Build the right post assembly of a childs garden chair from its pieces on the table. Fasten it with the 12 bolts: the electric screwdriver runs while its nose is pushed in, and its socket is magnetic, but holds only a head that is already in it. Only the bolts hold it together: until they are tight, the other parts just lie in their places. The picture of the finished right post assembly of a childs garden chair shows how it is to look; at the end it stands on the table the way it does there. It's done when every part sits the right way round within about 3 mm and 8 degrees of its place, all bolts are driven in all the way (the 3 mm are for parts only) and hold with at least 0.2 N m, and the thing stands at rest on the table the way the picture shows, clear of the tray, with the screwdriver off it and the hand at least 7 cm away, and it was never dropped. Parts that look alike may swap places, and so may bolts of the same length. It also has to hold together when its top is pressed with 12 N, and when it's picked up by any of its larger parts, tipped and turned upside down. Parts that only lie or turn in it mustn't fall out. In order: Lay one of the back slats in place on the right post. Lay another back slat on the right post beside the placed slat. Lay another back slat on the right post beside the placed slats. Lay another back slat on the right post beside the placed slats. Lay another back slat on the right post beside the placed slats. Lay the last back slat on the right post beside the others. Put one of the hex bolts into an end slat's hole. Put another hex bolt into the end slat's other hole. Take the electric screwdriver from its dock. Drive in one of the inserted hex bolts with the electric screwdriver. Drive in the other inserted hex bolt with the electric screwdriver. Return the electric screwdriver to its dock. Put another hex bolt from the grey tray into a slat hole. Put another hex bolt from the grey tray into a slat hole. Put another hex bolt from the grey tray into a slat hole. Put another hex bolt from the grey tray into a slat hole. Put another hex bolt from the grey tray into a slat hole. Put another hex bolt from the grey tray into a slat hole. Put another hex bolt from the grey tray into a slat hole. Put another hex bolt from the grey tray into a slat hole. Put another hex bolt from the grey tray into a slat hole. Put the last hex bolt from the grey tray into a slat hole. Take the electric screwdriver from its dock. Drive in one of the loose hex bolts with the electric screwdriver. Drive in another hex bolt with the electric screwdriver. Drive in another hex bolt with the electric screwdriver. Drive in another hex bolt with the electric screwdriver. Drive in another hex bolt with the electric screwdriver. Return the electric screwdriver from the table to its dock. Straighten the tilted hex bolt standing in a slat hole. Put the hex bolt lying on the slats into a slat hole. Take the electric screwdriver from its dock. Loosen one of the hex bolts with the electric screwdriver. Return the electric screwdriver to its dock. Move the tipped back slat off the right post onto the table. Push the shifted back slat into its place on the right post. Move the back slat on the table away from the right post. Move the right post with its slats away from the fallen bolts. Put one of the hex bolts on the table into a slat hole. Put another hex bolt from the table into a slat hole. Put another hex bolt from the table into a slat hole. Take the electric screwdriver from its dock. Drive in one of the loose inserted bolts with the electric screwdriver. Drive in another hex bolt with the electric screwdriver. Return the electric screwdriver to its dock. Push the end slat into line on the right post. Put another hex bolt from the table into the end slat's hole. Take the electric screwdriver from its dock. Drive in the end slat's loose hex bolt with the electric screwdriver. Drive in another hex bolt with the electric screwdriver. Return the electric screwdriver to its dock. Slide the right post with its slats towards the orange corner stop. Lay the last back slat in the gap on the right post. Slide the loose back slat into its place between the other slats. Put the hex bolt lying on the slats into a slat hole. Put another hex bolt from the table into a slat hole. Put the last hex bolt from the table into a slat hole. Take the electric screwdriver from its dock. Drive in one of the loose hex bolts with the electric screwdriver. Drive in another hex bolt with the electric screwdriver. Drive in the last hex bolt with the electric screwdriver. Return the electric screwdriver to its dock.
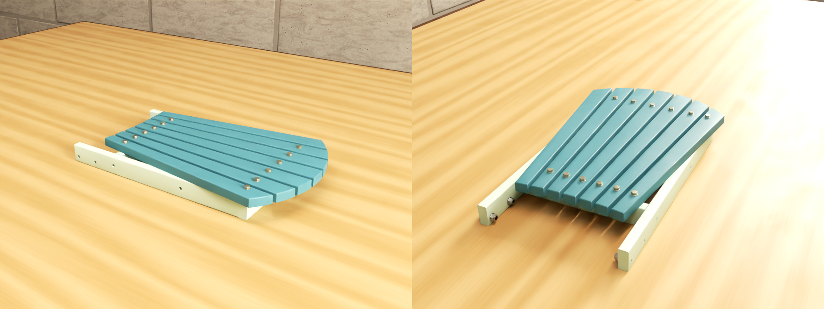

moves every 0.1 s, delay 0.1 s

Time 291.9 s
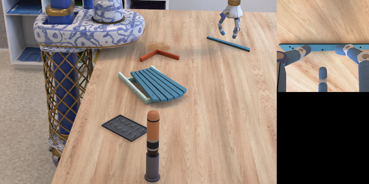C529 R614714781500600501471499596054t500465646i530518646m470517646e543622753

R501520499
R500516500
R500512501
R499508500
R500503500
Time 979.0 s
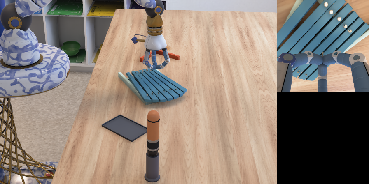C529 R519708674503599490583502556000t500492632i507504632m492504632e456594661

R515501496500533494500
R515503496500531494500
R516505496500527495500
R517508495500516497500
R517512495500506498500
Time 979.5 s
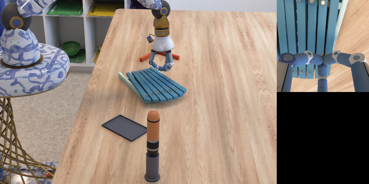C529 R528709672506599488600494505000t500492632i507504632m492504632e458598667

R513514497500501499500
R507513499
R503508500
hold
hold
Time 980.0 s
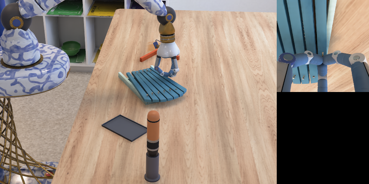C529 R533715671507599488600493503000t500492632i507504632m492504632e462606668

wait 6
Rm503499499
hold
hold
hold
R498501499t500506495i496495496m504497497
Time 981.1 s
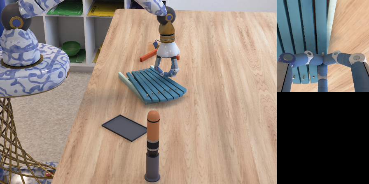C529 R533715671507599488600493503000t500492632i507504632m492504632e462606668

R495504497i495495496
R493506496
R494505497
R496504498
R498503499
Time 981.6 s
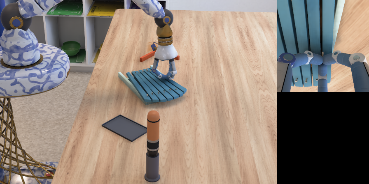C529 R530717670507599488600493503000t500492632i507503632m492504632e462605667

R499503499
hold
Rt500504497i497497497m503498498
Rt500501500i499499500m501500500
Rt500499500i501500500m499500500
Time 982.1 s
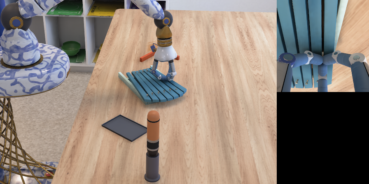C529 R530718669507599488600493503000t500491632i507503632m492504632e462605667

Rt500498500i502501500m498501500
Rt500497500m498501500
Rt500496500i504503500m497502500
Ri504503500m497502500
Rt500498500
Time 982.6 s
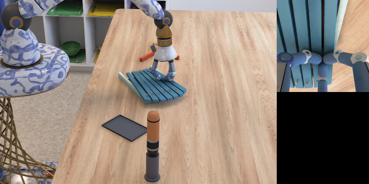C529 R530718669507599488600493503009t500487632i511506632m489506632e462605667

hold
Rt500499500
R500501500503500502500
R499502501509500505500
R499501500512495507500
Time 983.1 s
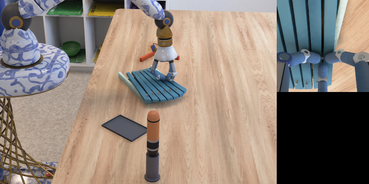C529 R530718670504600493600496503012t500486632i512507633m488506632e463606664

R500500499508482505500m500501500
R500500500503470502500
R500500500501466501500
R500499500500477500500
R500499499500508500500
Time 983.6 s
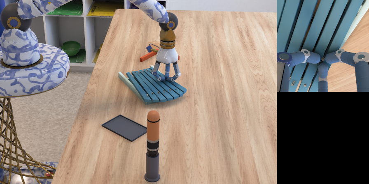C529 R530718670499600500590501543012t500486632i512507633m488507632e465608656

R500500501500534500500
R500500500500545500500
R500500500500547500500
R500499500500547500500
R500499500500532500500
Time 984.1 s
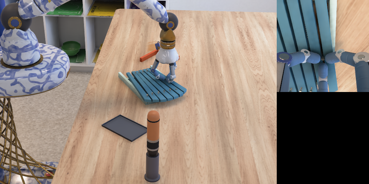C529 R529718670499600500596501472012t500486632i512507633m488507632e464608662

R500500500500496500500
R500500499500469499500
R500500499500467499500
R500499500500478500500
hold
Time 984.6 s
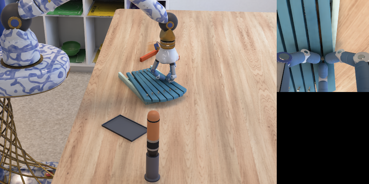C529 R529718670500600500600500500012t500486632i512507633m488507632e464607660

R500500500500497500500
hold
Rt500504500i496498500m503498500
Rt500505500m504497500
Rt500505500i496498500
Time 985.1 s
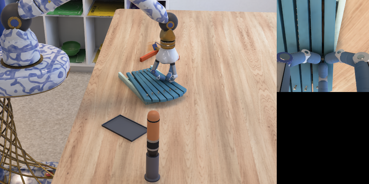C529 R530718670500600500600500503007t500489633i510506633m490506632e464607660

Rt500505500i496497500m504498500
Rt500505500i496497500m504498500
Rt500504500i496497500m504498500
Rt500501499i498499498m502499498
Rt500503496i495497495m505497495
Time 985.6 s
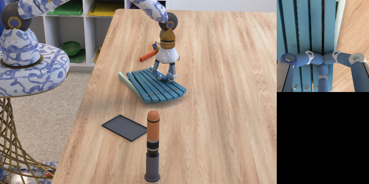C529 R529718670500600500600500503000t500493634i507504634m493505634e464607660

R500500500t500505495i492496493m507496493
R500497500
R500493500
R500490500
R500489500
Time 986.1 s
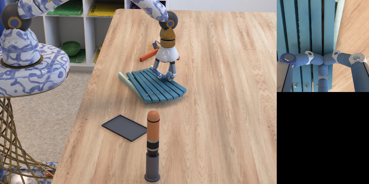C529 R530716670500600500600500503000t500492633i507504633m493504632e464607659

R500488500
R498488501
R493488502500501501500
R485490504500502501500
R476494507500504500500
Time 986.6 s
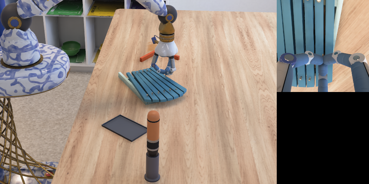C529 R527710671499600500600501501000t500492633i507504633m493504632e461601660

R467498509500506500500
R462499511500507500500
R460500511500507501500
R462500511500507501500
R466500510500506501500
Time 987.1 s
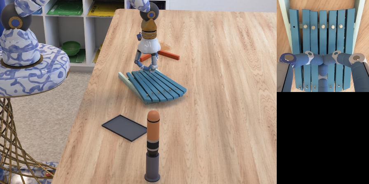C529 R507710675500600500599500490000t500492633i507504633m493504632e451589663

R470500508500505500500
R474500507500504500500
R478500506500504501500
R483502506500503501500
R490505503
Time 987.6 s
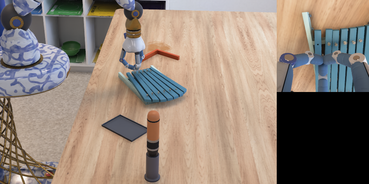C529 R495710678500600500598500482000t500493633i507504633m493504632e446584665

R495506501
R498504500m507495494
hold
hold
hold
hold
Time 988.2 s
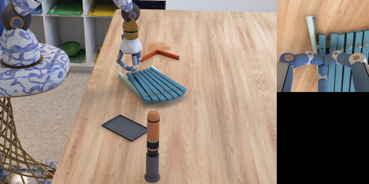C529 R493712678499600500598501482000t500492633i507504633m493504632e446584666

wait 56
R499500501
R499501503
R498501505
R498501506
R498502505
R499502502
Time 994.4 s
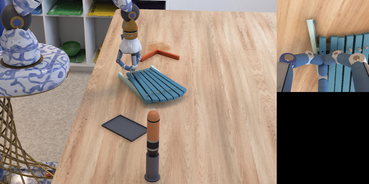C529 R492712680499600500598501482000t500492633i507504633m493504632e446584668

R499502500
R499502500
R500502500
hold
R500501500
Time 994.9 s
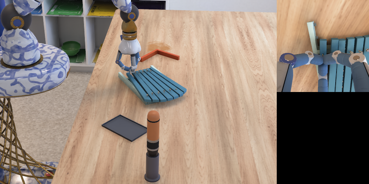C529 R492714681499600500598501482000t500492633i507504633m493504632e446585668

hold
R500502500
hold
R500501500
hold
